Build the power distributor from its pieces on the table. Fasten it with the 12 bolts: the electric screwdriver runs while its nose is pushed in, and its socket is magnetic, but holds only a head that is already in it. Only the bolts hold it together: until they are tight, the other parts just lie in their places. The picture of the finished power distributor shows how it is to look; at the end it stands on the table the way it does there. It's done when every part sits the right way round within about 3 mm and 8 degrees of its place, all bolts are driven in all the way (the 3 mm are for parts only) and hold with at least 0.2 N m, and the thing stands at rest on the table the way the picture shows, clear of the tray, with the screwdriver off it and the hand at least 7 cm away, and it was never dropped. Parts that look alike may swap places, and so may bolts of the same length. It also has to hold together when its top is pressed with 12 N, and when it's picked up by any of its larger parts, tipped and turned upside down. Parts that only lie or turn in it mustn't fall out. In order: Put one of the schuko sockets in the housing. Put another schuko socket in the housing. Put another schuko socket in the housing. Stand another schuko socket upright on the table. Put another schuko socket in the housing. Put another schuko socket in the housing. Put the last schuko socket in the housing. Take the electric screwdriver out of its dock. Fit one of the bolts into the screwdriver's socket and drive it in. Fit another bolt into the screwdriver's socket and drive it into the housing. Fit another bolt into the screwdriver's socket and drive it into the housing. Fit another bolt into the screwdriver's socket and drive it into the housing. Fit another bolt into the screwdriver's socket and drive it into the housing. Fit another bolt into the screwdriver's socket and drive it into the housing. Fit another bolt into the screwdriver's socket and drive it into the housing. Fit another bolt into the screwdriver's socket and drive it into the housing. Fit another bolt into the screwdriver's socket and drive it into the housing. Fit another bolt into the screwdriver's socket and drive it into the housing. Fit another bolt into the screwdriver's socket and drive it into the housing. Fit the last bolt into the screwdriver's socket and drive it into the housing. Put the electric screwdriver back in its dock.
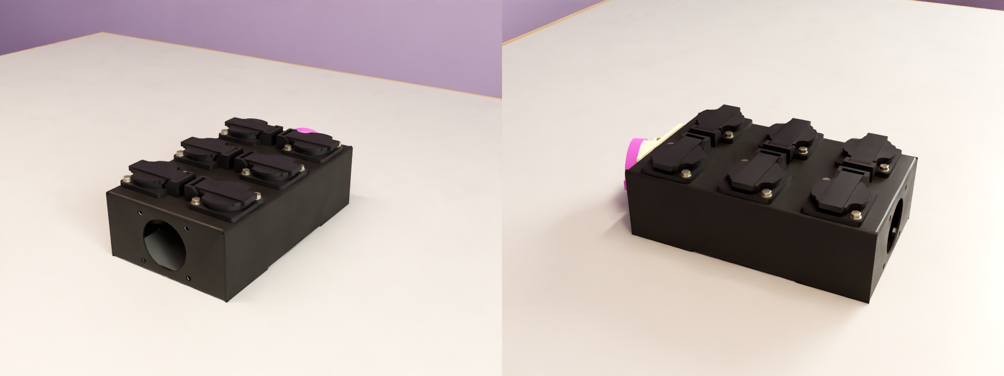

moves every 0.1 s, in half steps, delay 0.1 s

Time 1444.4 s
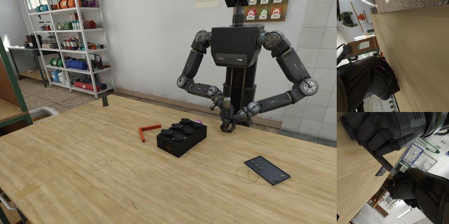C525 R565619471456525414590516459000t530553586i517529560m505526563r493522560l482523558e527602581 L572646485451553431582500442000t516466590i517455591m505462553r491464547l482465543e681595505

R501500504
R502498503
Rr498515486l498511479
R502498503i500507485
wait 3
Rl499512479
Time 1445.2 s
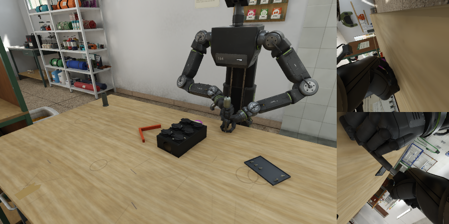C525 R565618471456525414589517459000t530553586i516530560m505526563r493522560l482523558e527602581 L572646485451553431582500442000t516466590i517455591m505462553r491464547l482465543e681594505

Rr498515485
hold
hold
Rl499512479
hold
hold
hold
hold
hold
hold
Ri501507485
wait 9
Rl500512479
Rr498515484
hold
hold
hold
hold
Rl499512479
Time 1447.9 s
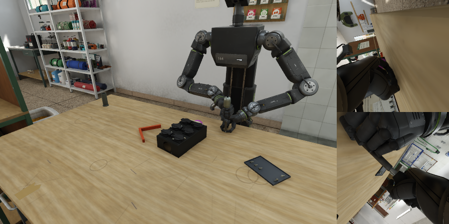C525 R565618471456525414589516459000t530553586i517529560m505526563r493522559l482523558e527602581 L572646485451554431582500442000t516466590i517455591m505462553r491464547l482465543e681594505

hold
hold
Rl498511479
hold
Lt501493495
hold
Rr499515485 Li499505498
hold
hold
Rr498515485 Li501504498
Rl499512479
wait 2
Ri500507485
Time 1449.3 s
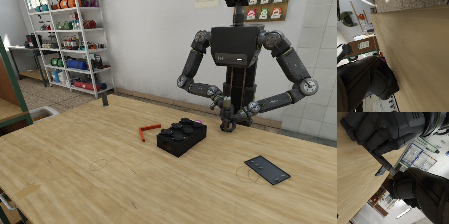C525 R565618471456525414589517459000t530553586i516530560m505526563r493522560l482523558e527602582 L572646485451553431582500442000t516466590i516455591m505462553r491464547l482465543e681595505

hold
hold
hold
hold
hold
hold
Rm501512484
hold
hold
Rm500512484l499512479
hold
hold
hold
hold
hold
Rm499512484r498515486
hold
hold
hold
Rr498515485
Ri501507485
hold
hold
Rm500512484
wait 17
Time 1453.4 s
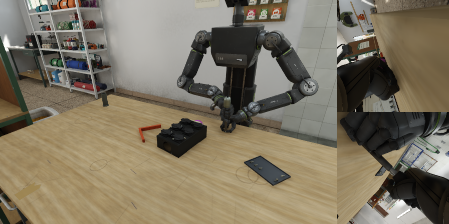C525 R565618471456525414589517459000t530553586i517529560m505526563r493522559l482523558e527602582 L572646485451553431582500442000t515467590i516455591m505462553r491464547l482465543e681595505

hold
Rr498515484
hold
Lt501493496
L498502501t500497498i500502499
Lt500501500i500500501
Li500499500
Lt501502500i500498500
Li500497500
Li500499500
Lt500505501i499495501
R501496504 Lt500506501i499494501
R500492503 Lt501507501
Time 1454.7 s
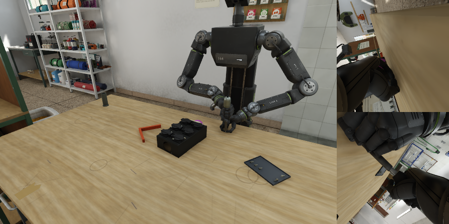C525 R565618471456525414589516458000t530553586i517529560m505526563r493522559l482523558e527602582 L572646485451553431582500442001t515470589i515450591m505462553r491464547l482465543e681595505

R500488503r499515485 L501498502i500497500
R500480500 L501498502
R499476498i500507485m500512484 Lt501503502i500501500
R496466495r498515485 L504490505t501502502
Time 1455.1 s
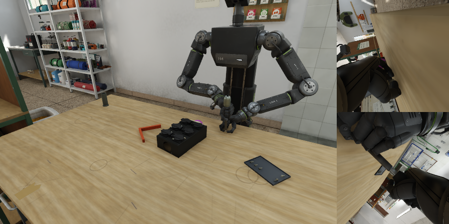C525 R565615470455524414589516458000t530553586i516530560m505526563r493522559l482523558e526602581 L572646485451554431582500442006t516473590i515448591m505462553r491464547l482465543e681595505

R490456490 L507474510t500503502i500501500m500501502r500501502l500501502
R481440484500502500500 L510462510502496499500t499500500m500501507r500502506l501502505
R470424483498504501500 L512458503506490498500i500499500
R454410485496510501500 L514466482515474494500t499498499m500500505
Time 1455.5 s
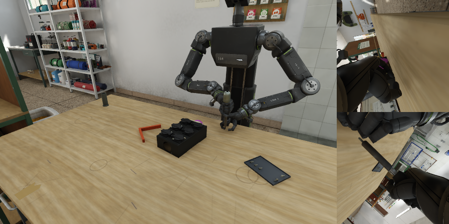C525 R562607468455524414589517458000t530553586i516530560m505526563r493522560l482523558e522599577 L574641486453555431583501444006t515475591i515449591m505463559r491466552l482467547e683592504

R436404491496514501500 L515476454526456488500t499499500i499499500m500500504r500500502
R416416490494520502500 L516486431535440487500r500500502l500500501
R397442489494526505500 L515490419540434487500l500500501
R385468486492530506500 L514494415541430492500r500500502l500500501
